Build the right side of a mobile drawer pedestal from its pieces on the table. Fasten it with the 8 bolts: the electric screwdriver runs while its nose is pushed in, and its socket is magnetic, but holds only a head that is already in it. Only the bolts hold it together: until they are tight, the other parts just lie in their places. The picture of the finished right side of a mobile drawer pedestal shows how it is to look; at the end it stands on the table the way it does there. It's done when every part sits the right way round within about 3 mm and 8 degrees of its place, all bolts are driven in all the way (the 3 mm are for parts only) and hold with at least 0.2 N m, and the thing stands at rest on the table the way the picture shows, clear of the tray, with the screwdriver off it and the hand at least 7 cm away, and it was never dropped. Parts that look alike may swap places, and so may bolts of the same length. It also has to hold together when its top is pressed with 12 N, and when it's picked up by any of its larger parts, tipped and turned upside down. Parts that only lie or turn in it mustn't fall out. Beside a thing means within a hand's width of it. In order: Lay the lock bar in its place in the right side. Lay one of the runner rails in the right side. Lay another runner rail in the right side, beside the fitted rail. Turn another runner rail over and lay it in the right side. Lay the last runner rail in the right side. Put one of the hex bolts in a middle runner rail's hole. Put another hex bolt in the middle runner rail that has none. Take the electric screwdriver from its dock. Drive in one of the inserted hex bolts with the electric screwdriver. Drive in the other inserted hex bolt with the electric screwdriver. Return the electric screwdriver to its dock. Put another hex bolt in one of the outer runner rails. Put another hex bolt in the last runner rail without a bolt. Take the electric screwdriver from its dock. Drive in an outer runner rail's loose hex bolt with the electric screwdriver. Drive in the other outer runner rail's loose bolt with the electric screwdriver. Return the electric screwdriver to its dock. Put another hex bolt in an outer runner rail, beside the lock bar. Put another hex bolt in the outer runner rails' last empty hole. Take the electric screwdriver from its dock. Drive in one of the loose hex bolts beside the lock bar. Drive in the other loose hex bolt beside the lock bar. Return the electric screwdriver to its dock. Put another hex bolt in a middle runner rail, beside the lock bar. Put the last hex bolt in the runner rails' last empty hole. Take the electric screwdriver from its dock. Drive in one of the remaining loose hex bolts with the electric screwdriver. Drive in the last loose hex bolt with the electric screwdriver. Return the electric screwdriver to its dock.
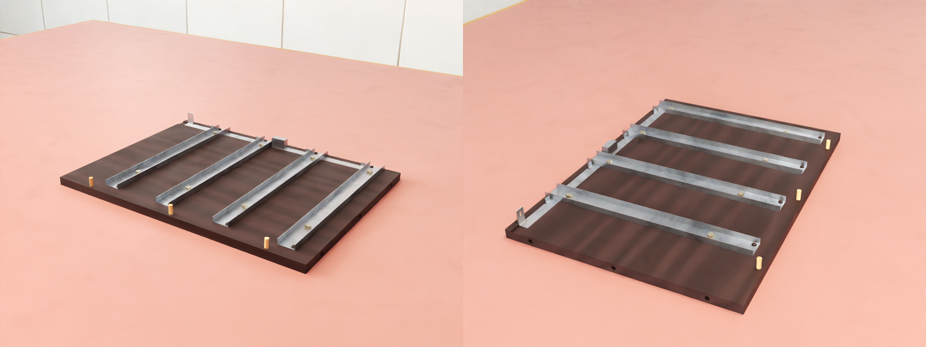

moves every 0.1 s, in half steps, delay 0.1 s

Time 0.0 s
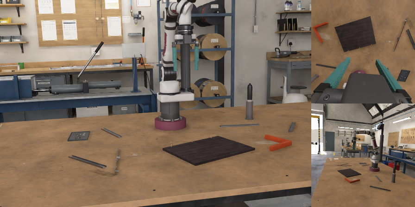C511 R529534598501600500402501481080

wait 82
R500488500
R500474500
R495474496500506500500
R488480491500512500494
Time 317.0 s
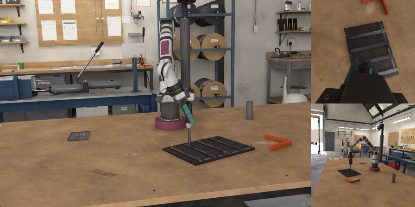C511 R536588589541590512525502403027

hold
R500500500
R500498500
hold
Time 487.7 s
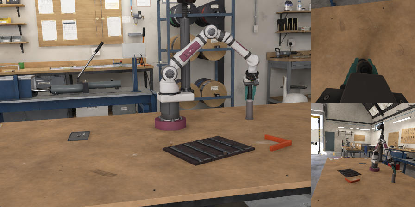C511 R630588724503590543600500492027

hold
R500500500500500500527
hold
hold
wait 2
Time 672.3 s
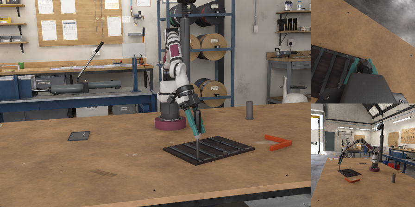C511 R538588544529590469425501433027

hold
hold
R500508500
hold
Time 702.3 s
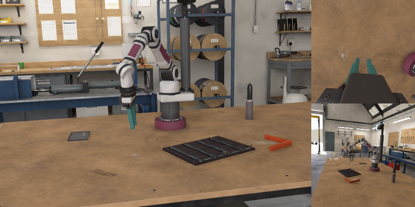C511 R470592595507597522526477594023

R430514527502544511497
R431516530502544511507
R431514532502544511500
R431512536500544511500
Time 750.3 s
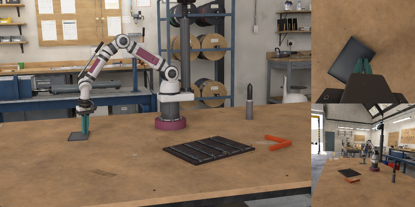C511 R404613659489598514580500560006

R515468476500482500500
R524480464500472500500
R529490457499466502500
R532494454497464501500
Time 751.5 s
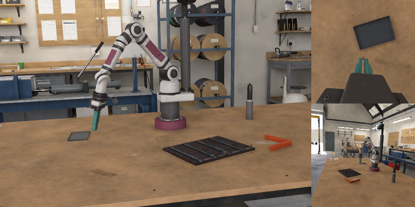C511 R422604633476597502519503598006

R535496462504464506500
R535496462504464506500
R535496464504464506500
R534498466504464506500
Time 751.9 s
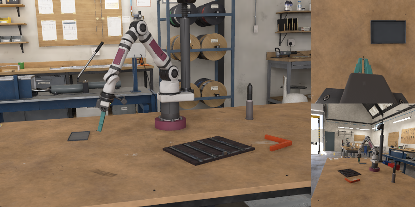C511 R430603625471596498491499600006

R534498466504464506500
R536498466505464508500
R536496466505464508500
R536496466505464508500
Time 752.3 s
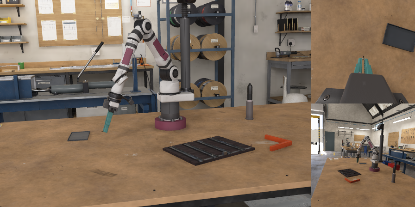C511 R437602617466594493464494593006

R538498467507464509500
R537498469507466509500
R535498468507466509500
R537498469507466509500
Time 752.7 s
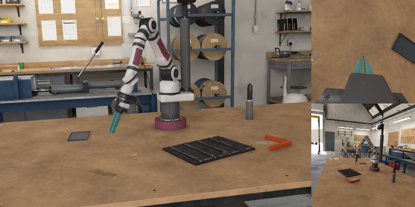C511 R445601610462592489444487582006

R537498469509466510500
R537498469509466510500
R538500472509466510500
R538500472510466512500
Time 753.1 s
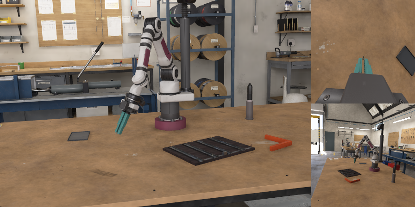C511 R453601603458590485427476564006

R538498472510466512500
R540498472510466512500
R540498472510466512500
R540500472512468513500
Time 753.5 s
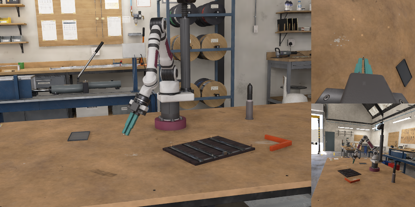C511 R462600597454587481416464541006

R540500472512468513500
R540498472512468513500
R542498473512468513500
R541500475514468514500
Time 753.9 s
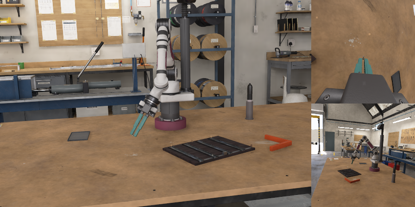C511 R471600591450583477414452515006

R541500475513470516500
R543500476513470516500
R545500476513470516500
R546500474515470516500
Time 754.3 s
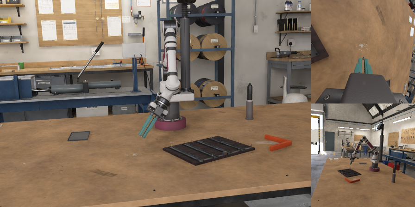C511 R482600585445579473421440487006

R545502476515470516500
R545500476515470516500
R546500479517472517500
R549500478517472517500
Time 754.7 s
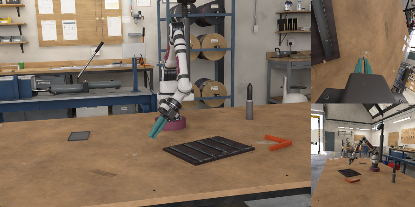C511 R491600580442575470433434465006

R548502479517472517500
R548502479517472517500
R550502480516472519500
R552502481516474519500
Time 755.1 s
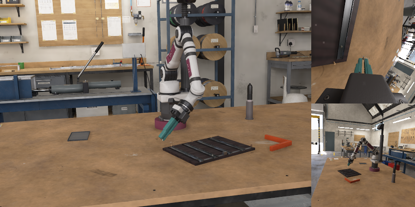C511 R504600575438571466455432442006

R552502481516474519500
R552502481518474520500
R553502483518474520500
R555502484518476520500
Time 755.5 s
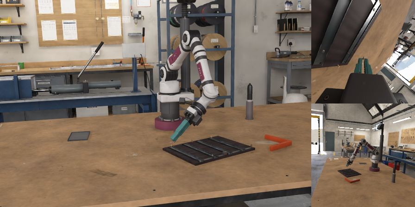C511 R514601572435566463475435428006

R555504484518476520500
R557504485520476520500
R559504486520476520500
R558504487520476520500
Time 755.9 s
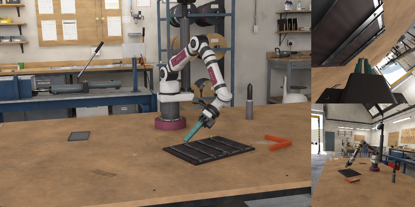C511 R526602569431561460499445416006

R560504488520476520500
R562504489520478520500
R561504491520478522500
R563504491521478523500
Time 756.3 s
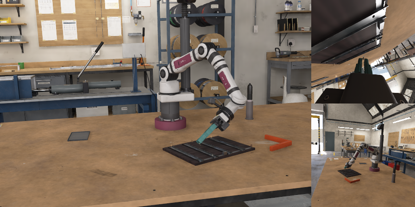C511 R540603567429556458522461411006

R565504492521480523500
R564504494521480523500
R563506496520480520500
R559508496518482520500
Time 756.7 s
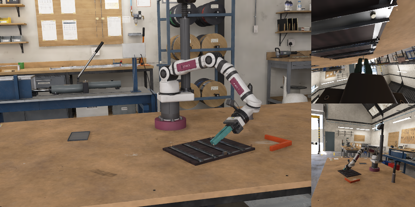C511 R554604566426550455541481411006

R548512497515486516500
R530518498511490510500
R518520498504494506500
R507518498
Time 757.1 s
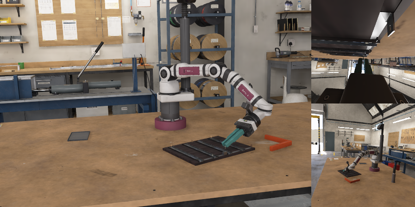C511 R565607566424546453552498414006

R501512498
hold
hold
hold
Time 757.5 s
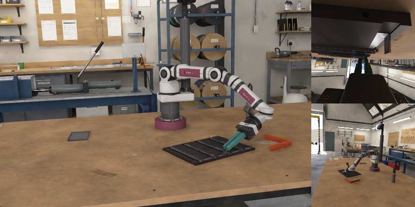C511 R565609565424545453552498415006

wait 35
R499502502503500499500
R499502502505500498500
R500502500
R500504500503500499500
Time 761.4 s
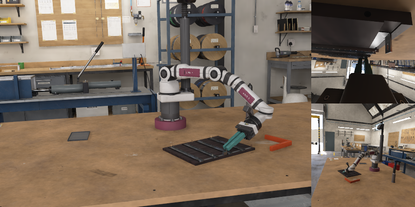C511 R565609566425547454552499415006

R500506500
R500506500
R500504500
R500502500
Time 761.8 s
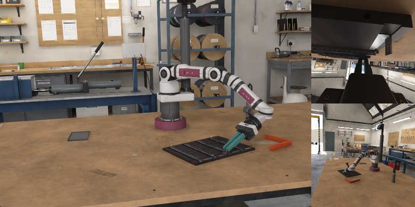C511 R565611566425548454552500415006

R500502500
hold
hold
hold
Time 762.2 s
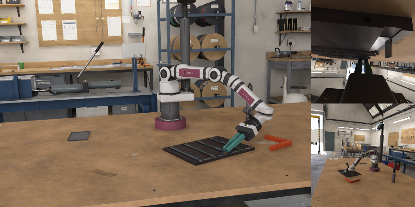C511 R565611566425548454552500415006

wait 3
R500502500504500501500
hold
R500504500502500501500
hold
R500502500
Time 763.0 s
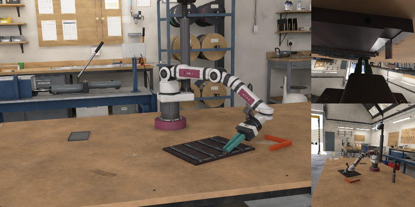C511 R565612566425548455552502415006

R500502500
hold
hold
hold
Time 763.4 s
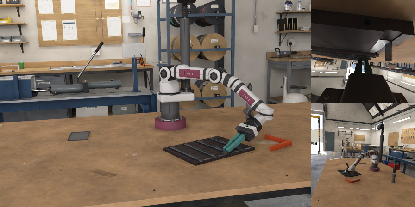C511 R565612566425548455552502415006

hold
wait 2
R500500500
R500498500
R501496498501500503500
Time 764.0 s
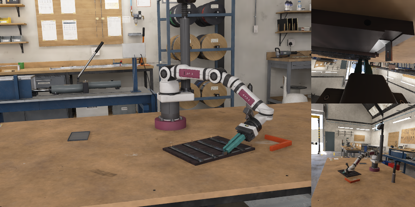C511 R565612566425548455552502415006

R501498498502500505500
R500502500
hold
R500502500
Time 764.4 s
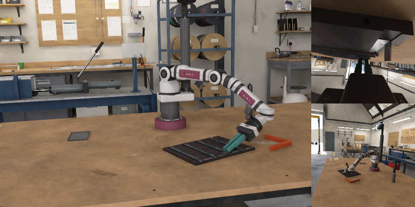C511 R565611565424547456552504415006

R500504500
hold
hold
hold
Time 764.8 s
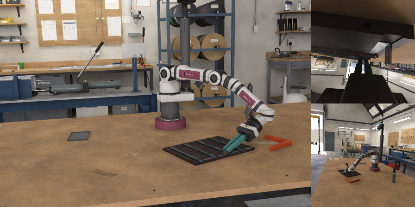C511 R565612566423547456552504415006

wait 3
R501502498
R501498498
R501498498503500499500
R500498500507500498500
R499500502509500499500
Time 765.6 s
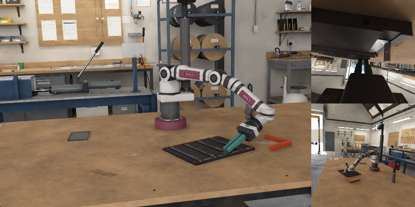C511 R565611565424548457552506415006

hold
R498502499
R498504499
hold
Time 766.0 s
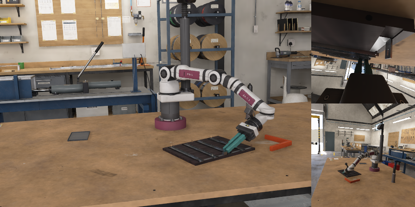C511 R565612566424549458552507415006

hold
hold
hold
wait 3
R500502500497500501500
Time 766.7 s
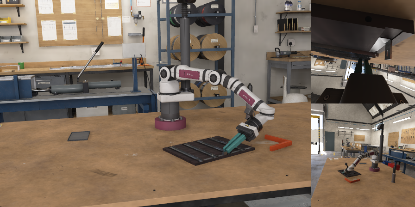C511 R565612566424549458552507415006

R500502500495500502500
R500502500495500502500
R500502500495500502500
R500502500495500502500
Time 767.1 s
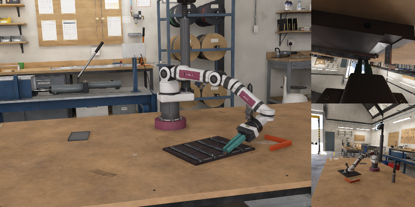C511 R565612566423546456552505415006

R500502500495500502500
R500500500
R500500500500500500514
R500500500500500500505
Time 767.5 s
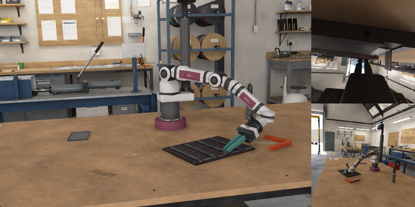C511 R565612566422543454552503415006

hold
hold
hold
hold
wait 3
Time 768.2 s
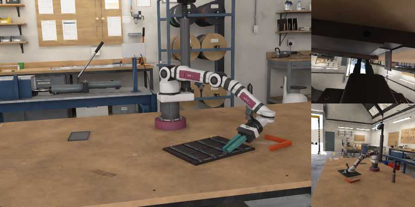C511 R565612566422543454552503415011

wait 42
R500496500
R500486500
R501472503502500501504
R509462516505500498500
R521456536510498497500
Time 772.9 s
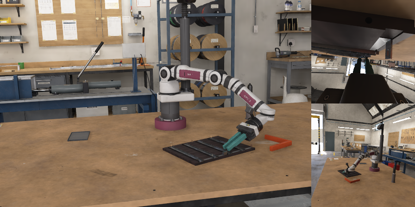C511 R565608566422543454552504415011

R534460557517498495500
R544468576522498491500
R547474586525498490500
R546474590526496488504
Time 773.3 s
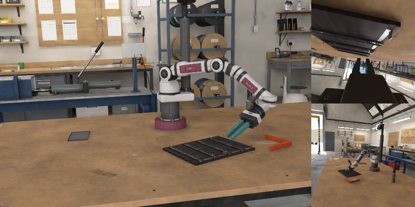C511 R572600578425552458554511417015

R542476588526496488500
R541476586528496489503
R540478583528496489500
R536478582526496488500
